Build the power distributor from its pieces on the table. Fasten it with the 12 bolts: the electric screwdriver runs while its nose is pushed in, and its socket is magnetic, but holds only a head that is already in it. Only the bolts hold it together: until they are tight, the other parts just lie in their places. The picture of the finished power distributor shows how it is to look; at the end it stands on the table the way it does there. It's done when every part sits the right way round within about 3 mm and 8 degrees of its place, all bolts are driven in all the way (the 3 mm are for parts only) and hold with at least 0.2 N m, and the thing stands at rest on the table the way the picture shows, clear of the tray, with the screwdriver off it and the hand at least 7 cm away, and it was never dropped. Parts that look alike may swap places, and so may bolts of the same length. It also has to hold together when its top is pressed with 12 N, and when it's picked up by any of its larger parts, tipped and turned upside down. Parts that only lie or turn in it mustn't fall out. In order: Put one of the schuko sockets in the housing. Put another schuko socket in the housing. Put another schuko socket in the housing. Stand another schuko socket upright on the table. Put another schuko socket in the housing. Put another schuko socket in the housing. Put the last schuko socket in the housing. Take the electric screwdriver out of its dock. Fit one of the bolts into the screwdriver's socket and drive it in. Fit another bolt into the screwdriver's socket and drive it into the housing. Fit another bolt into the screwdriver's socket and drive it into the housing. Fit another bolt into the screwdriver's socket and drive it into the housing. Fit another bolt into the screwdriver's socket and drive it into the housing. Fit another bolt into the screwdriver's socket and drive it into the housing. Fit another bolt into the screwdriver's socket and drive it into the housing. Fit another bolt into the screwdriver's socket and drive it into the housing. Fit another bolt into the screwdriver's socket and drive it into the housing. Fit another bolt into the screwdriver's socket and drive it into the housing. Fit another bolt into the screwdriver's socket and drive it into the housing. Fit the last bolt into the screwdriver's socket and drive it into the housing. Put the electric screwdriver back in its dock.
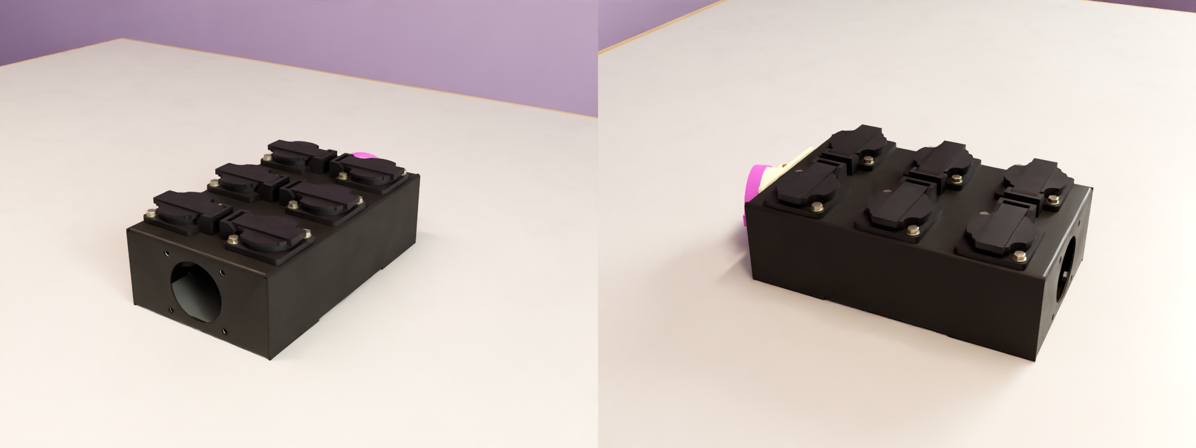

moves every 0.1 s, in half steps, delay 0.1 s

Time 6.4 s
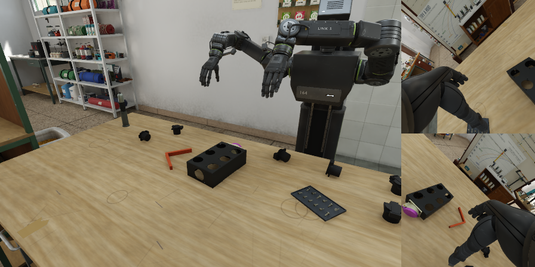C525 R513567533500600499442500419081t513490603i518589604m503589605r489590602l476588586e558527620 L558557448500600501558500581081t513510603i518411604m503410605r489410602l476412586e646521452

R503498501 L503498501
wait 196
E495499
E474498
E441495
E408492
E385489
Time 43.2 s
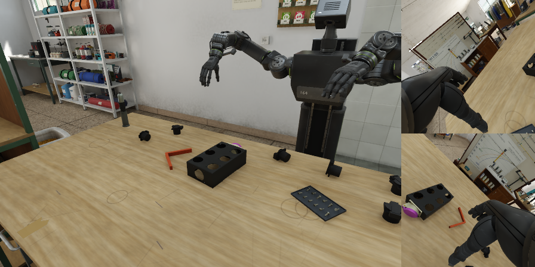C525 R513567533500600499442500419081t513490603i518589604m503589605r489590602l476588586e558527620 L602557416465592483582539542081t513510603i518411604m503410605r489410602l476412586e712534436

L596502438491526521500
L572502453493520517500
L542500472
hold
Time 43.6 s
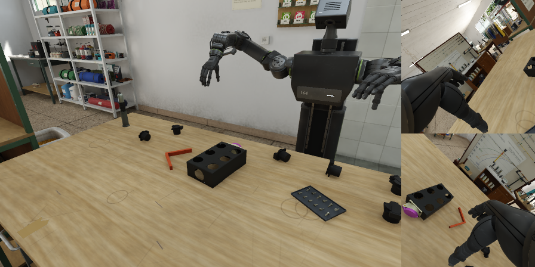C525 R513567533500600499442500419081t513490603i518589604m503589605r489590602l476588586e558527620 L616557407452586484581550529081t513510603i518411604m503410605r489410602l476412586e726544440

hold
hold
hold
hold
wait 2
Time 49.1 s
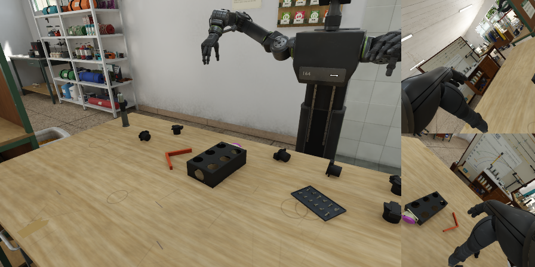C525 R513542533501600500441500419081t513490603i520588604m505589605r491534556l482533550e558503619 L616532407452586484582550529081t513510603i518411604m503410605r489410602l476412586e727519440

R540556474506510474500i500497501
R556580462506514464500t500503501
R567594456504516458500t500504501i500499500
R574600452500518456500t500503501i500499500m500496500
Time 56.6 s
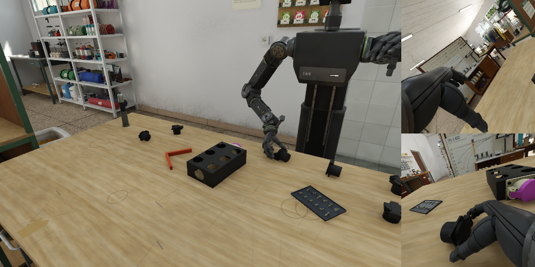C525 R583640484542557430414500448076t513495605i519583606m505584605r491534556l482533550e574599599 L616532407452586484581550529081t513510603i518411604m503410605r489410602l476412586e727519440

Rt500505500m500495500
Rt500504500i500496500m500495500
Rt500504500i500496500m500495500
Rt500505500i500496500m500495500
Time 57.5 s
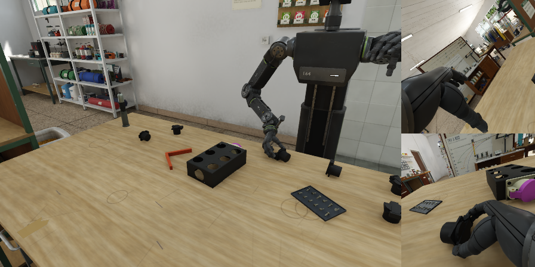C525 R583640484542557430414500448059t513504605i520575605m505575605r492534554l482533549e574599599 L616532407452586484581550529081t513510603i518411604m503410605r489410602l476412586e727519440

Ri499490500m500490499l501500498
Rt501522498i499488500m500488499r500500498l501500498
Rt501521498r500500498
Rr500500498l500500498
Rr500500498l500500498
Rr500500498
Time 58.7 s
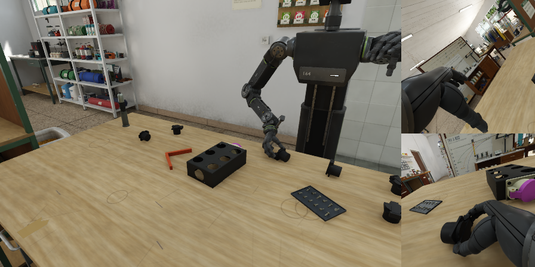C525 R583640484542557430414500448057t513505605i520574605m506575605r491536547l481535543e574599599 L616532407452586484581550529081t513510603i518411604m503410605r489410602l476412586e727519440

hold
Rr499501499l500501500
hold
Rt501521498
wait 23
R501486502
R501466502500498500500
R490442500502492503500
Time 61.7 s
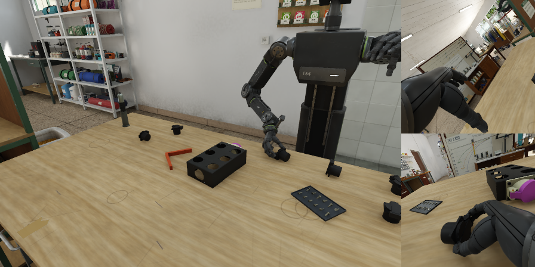C525 R583639484542557430415500448057t513505605i520574605m506575605r491536547l481535543e573598599 L616532407452586484581550529081t513510603i518411604m503410605r489410602l476412586e727519440

R475426496507484507500e398446482
R457412492517470513500
R442400488526456518500
R427402488532446527500
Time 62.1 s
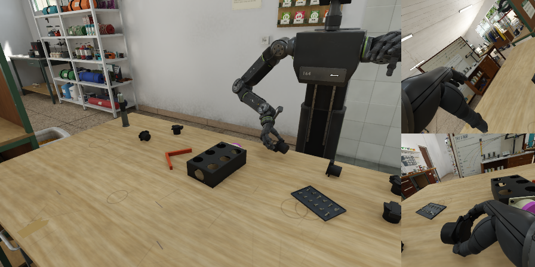C525 R578625482548565441423499436057t513505605i520574605m506574605r491536547l481535543e552587594 L616532407452586484581550529081t513510603i518411604m503410605r489410602l476412586e727519440

R420410489534442530500t500521498
R414428490533440535500
R413446489530438538500
R411464486526436540500t501521498
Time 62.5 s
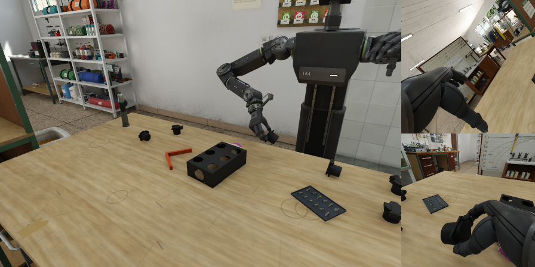C525 R562613481547585476453501412056t512505605i520574606m506574605r491536547l481535543e534564585 L616532407452586484581550529081t513510603i518411604m503410605r489410602l476412586e727519440

R411478483523434542500
R412486480520434545500t502521498
R416490482518434546500
R418492483512434548500
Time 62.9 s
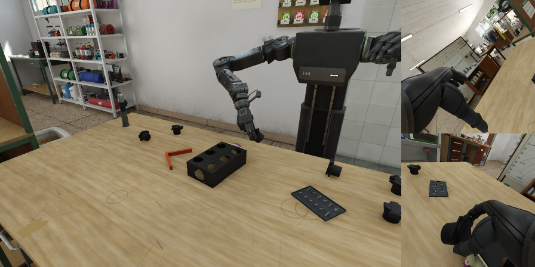C525 R548612479531595499483505401056t513505605i520574606m506574605r491536547l481535543e530557575 L616532407452586484582550529081t513510603i518411604m503410605r489410602l476412586e727519440

R418494485506434550500
R417496488502434550500
R419498490499434553500
R419500490496434552500
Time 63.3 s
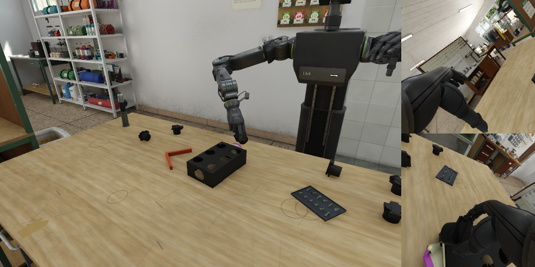C525 R533611476501600508520508402056t513505605i520574606m506574605r491536547l481535543e529555569 L616532407452586484581550529081t513510603i518411604m503410605r489410602l476412586e727519440

R420502489491434553500
R420502491487434551500
R419502494482434547500
R420504496480438544500
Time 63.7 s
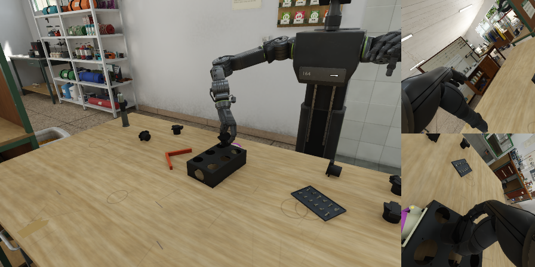C525 R517612474468595494556513419056t513505605i520574606m506574605r491536547l481535543e529555566 L616532407452586484581550529081t513510603i518411604m503410605r489410602l476412586e727519440

R426506497479444540500
R444516498483458532500
R467528499490474520500
R486528501
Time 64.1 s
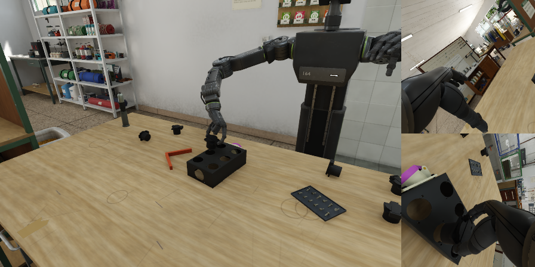C525 R508615472457587477572517432056t513505605i520574606m506574605r491536547l481535543e529557567 L616532407452586484582550529081t513510603i518411604m503410605r489410602l476412586e727519440

R496518501
hold
hold
hold
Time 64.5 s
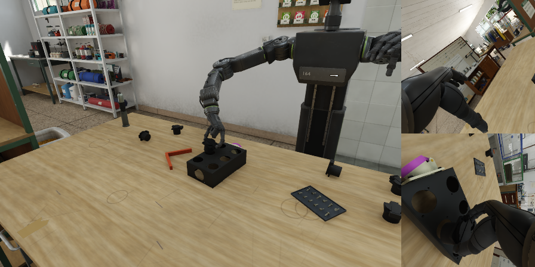C525 R507616472456587476572517433056t513505605i520574606m506574605r491536547l481535543e529558566 L616532407452586484582550529081t513510603i518411604m503410605r489410602l476412586e727519440

hold
hold
hold
hold
Rt500521498
hold
hold
hold
Rt501521498
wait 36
Rt502521498i500489500
hold
hold
Rt501521498
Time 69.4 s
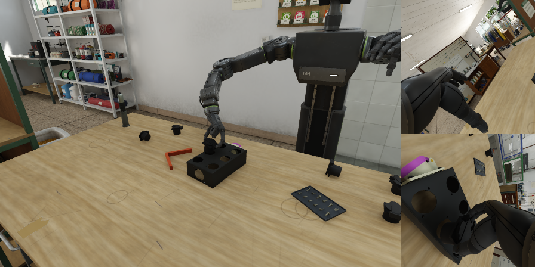C525 R507616472457587476572517433056t514505605i520574606m506574605r491536547l481535543e529558566 L616532407452586484582550529081t513510603i518411604m503410605r489410602l476412586e727519440

hold
Rt500521498
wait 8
R502502503496498498500
R502504506495498496500
R502508506
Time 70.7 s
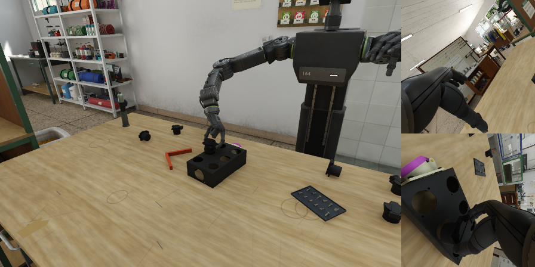C525 R507617473458587475572516433056t513505605i520574606m506574605r491536547l481535543e530559567 L616532407452586484582550529081t513510603i518411604m503410605r489410602l476412586e727519440

R504508505
R502508503
R504506502t501521498
R504504499
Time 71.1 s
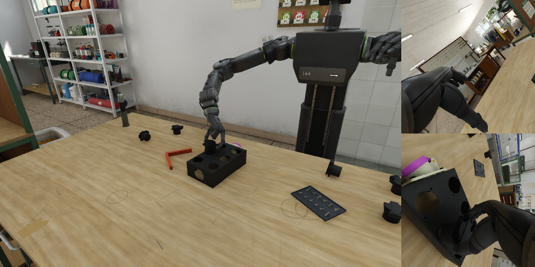C525 R508618473458587474573515433056t513505605i520574606m506574605r491536547l481535543e530560567 L616532407452586484582550529081t513510603i518411604m503410605r489410602l476412586e727519440

R506502498
R508500497
R508498497497500500500
R504498499496500498500
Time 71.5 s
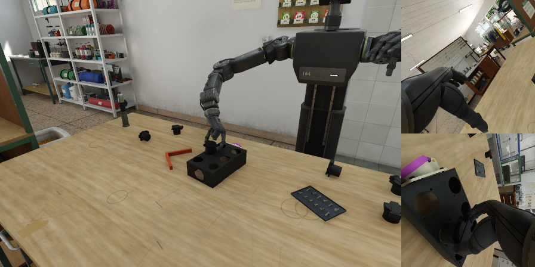C525 R508619472458587474573515433056t513505605i520574606m506574605r491536547l481535543e530560567 L616532407452586484582550529081t513510603i518411604m503410605r489410602l476412586e727519440

R503498500494500495500
R500500503493500493500
R500500503493500493500
R500500503493500493500
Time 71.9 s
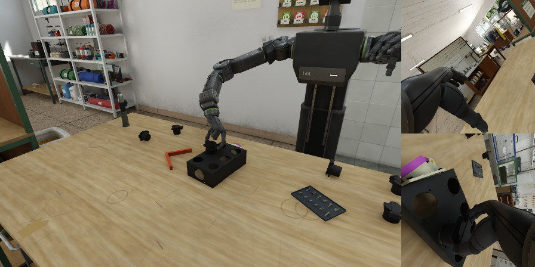C525 R508619472461587471573510432056t513505605i520573606m506574605r491536547l481535543e530561568 L616532407452586484582550529081t513510603i518411604m503410605r489410602l476412586e727519440

R500500503493500493500
R498502504493500493500
R498502504494500492500
R498504504494500492500
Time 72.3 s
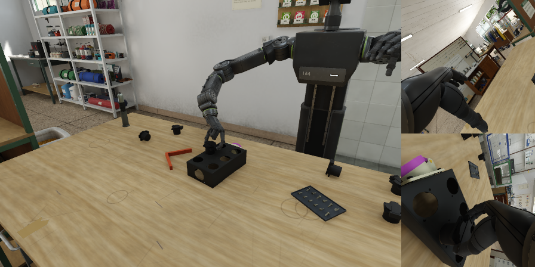C525 R508619473465588467573504432056t513505605i520573606m506574605r491536547l481535543e531562569 L616532407452586484582550529081t513510603i518411604m503410605r489410602l476412586e727519440

R498504504491500491500t502522498
R498504504491500491500
R499506506491500491500
R498508504493500493500
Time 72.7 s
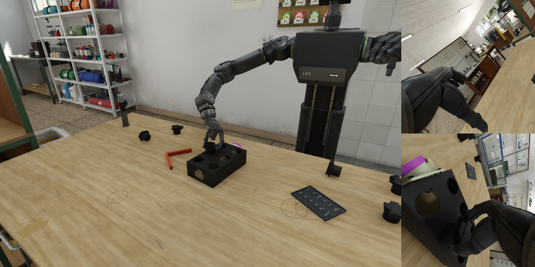C525 R507620473469588463573497432056t513505605i520573606m506574605r491536547l481535543e531564569 L616532407452586484582550529081t513510603i518411604m503410605r489410602l476412586e727519440

R498510504494500495500
R500510503
R500512503
R502512503
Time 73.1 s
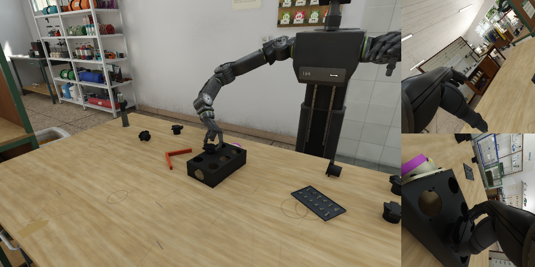C525 R507622473471587461573494432056t514505605i520573606m506574605r491536547l481535543e532565569 L616532407452586484582550529081t513510603i518411604m503410605r489410602l476412586e727519440

R502512503
R500512503
R500512503
R500512503
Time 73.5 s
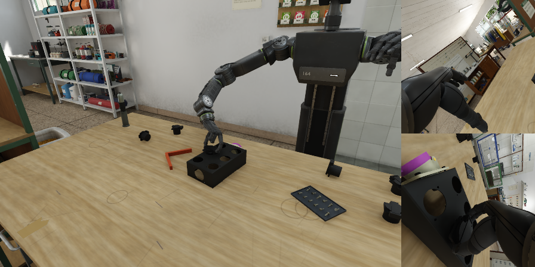C525 R507625474471587461573494432056t514505605i520573606m506574605r491536547l481535543e533567569 L616532407452586484582550529081t513510603i518411604m503410605r489410602l476412586e727519440

R501510502e500500493
R501508502i499490499m499489498
R501504502
R501502502500500500500
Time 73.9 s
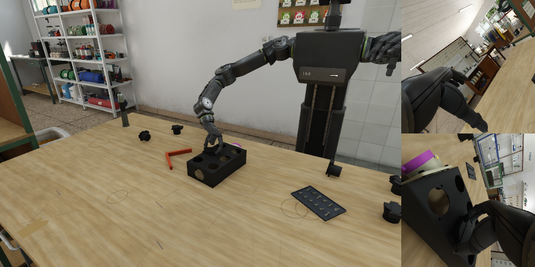C525 R507626474471587461573494432056t514505605i520574605m505574605r491536547l481535543e532567568 L616532407452586484581550529081t513510603i518411604m503410605r489410602l476412586e727519440

hold
hold
hold
Rt500522498
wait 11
Rt500522498
hold
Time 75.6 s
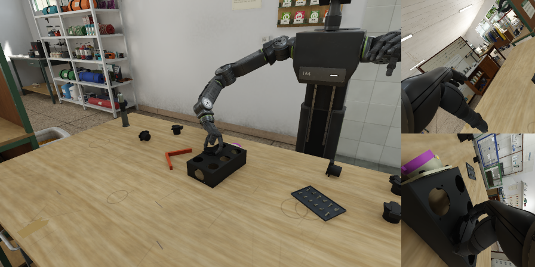C525 R507627474472587461573493432056t513505605i519574605m505574605r491536547l481535543e533567568 L616532407452586484581550529081t513510603i518411604m503410605r489410602l476412586e727519440

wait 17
Rt500521498
hold
hold
hold
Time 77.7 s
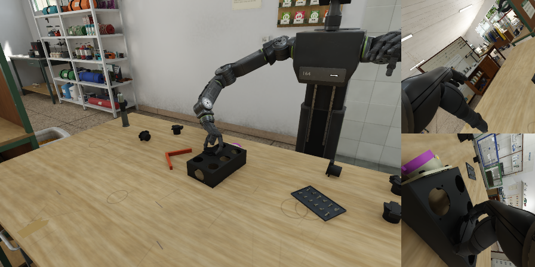C525 R507627474472587461573493432056t513505605i519574605m505574605r491536547l481535543e533567568 L616532407452586484581550529081t513510603i518411604m503410605r489410602l476412586e727519440

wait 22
Rm500489498
hold
hold
hold
hold
Li501500500r500509501l500502501
Lm501500500r500536496l502520506
Li502500500m502500500r502554473l505545497
Lr502544457l506552473
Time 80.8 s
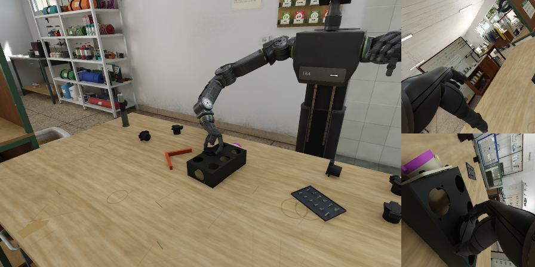C525 R507627474472587461573493432056t513505605i519574605m505574605r491536547l481535543e533567568 L616532407452586484581550529081t513510603i519411604m504410605r489434602l477424591e727519440

Lr502520462l504533460
hold
Ll500500488
Lr500500498l501500498
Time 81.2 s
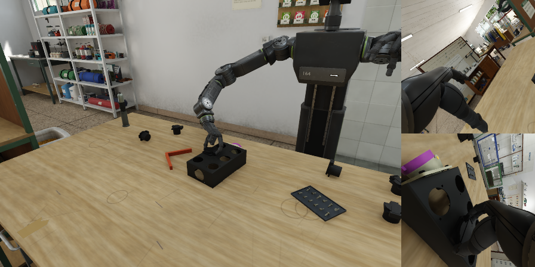C525 R507627474472587461573493432056t513505605i519574605m505574605r491536547l481535543e533567568 L616532407452586484581550529081t513511603i520411604m505410605r491467559l482468553e727519440

Lr500500498l500500498
hold
Lr500500498l500500499
Ll500499499
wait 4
Rt501518499i500491501m500490499 Lt500498501i500503501m500502500
R501500502t500508500i500496500m500496500 L512514503500502497500t500497501i500504501m500501500
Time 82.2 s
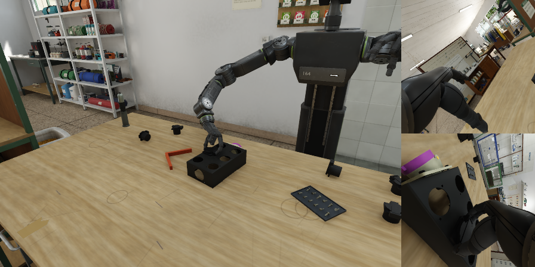C525 R507627474472587461573493432056t513505605i519574605m505574605r491536547l481535543e533567568 L616532407452586484581550529081t513510603i520412604m505411605r491467556l482467550e727519440

Rt500499500i500501500m500501500 L526534506503504493500t500489503i500508502m500506501r500499498l500500499
Rt500499500m500501500 L546564509503506488500t500476504i499514502m500513501r500500497l500500498
Rt500498500i500502500m500502500 L564590513505508484500t501468502i499517502m500518500l501500498
R501498502t500498500i500502500m500502500 L573606516506510481500t501468499i499517500m500517499r500500498l501499498
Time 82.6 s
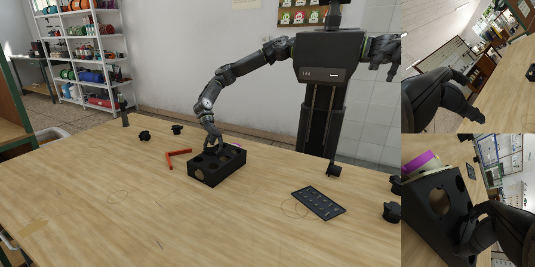C525 R507627474472588461573493432060t513502605i519575605m505576605r491536547l481535543e533567568 L622541408457589487585545527051t513489607i519426607m505424606r492467554l482467548e732523442

Rt500496500i500506500m500504500 L574612518506512481500t502471493i499516498m500515497r500500498l501499498
R501486502t500495500i501507500m500505500r500498502l500500502 L573612519506512478500t499513498i501499499m500499500r500500501l500501502
R503470500t500497500i501505500r500498505l501498504 L571612520506512478500t499519499i501496499m500499500
R501456502i501501500r500499504l501498505 L571612520505512476500t499526501i501489500m500492501
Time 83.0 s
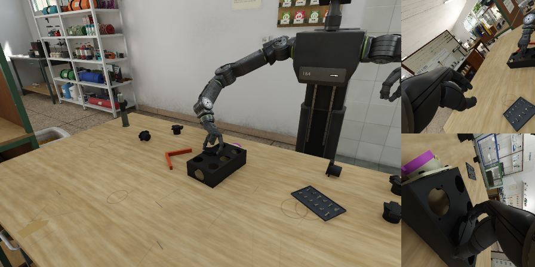C525 R507624474471587461573494432071t513498605i520582605m505581605r491534550l482534546e532566569 L636563411468595493592533522040t513485605i519433606m505432605r492467554l482467549e739531447

R502454503i500499500r500500506l500499503 L570614518504512478500t500518499i501488499m500491500r500500501
R502466503l500500502 L570614518504512478500r500500501
L570616518505512479500
R501492502l500500501 L573616519504512478500
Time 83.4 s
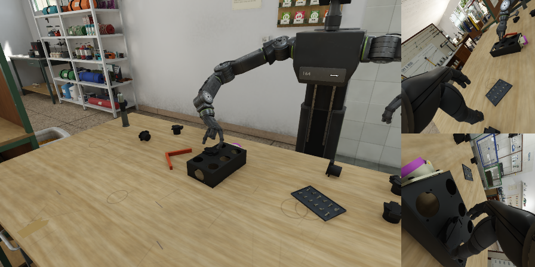C525 R507619474471587461573494432071t513498605i520581605m505581605r491534555l482534548e531563570 L647580414478598497596522517063t513498604i520423605m505423605r492467555l482468550e744536452

Rl500500501 L576616517504510478500
L577614518504510478500
L576614519504510478500
L570608518502512479500
